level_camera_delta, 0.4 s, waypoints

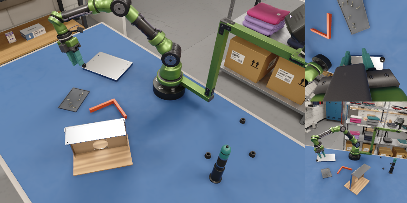R -362 768 995, 27 94 -19, -83 33 45, 35. Camera 913, 0 72 69, 100 -1 0

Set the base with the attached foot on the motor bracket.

R476576619503442498500
